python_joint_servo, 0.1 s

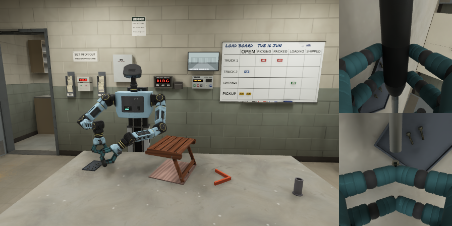R joints 40 37 -52 102 52 -99 108, 454 -171 60, 0 0 -100, 50 -86 0, 0, tips 19 -4 108, 19 5 108, -19 6 107, -19 -5 107. L joints 37 7 -46 70 56 -43 148, 585 -92 74, 40 -71 -57, 28 -50 82, 22, tips 19 20 130, 19 -19 130, -19 -19 130, -19 19 130. Torso joints 691. Base. Camera 1825 425 625, -98 -6 -18, -6 100 0
right.servo_j([0.691, 0.638, -0.903, 1.774, 0.914, -1.730, 1.887])
right.gripper.move(0.000)
right.move_thumb(0.019, -0.004, 0.108)
right.move_index(0.019, 0.005, 0.108)
right.move_middle(-0.019, 0.006, 0.107)
right.move_ring(-0.019, -0.005, 0.107)
left.servo_j([0.639, 0.124, -0.811, 1.227, 0.977, -0.742, 2.579])
left.gripper.move(0.022)
left.move_thumb(0.019, 0.020, 0.130)
left.move_index(0.019, -0.019, 0.130)
left.move_middle(-0.019, -0.019, 0.130)
left.move_ring(-0.019, 0.019, 0.130)
torso.move(0.691)
base.move(0.000, 0.000, 0.000)

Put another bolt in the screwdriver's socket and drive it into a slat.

right.servo_j([0.703, 0.619, -0.908, 1.746, 0.909, -1.728, 1.880])
right.move_thumb(0.019, -0.001, 0.106)
right.move_index(0.019, -0.003, 0.102)
right.move_middle(-0.019, 0.000, 0.103)
right.move_ring(-0.019, 0.001, 0.103)
left.servo_j([0.639, 0.125, -0.811, 1.230, 0.975, -0.744, 2.581])
left.gripper.move(0.007)
left.move_thumb(0.018, -0.004, 0.120)
left.move_index(0.019, 0.017, 0.109)
left.move_middle(-0.018, 0.017, 0.110)
left.move_ring(-0.018, -0.017, 0.107)
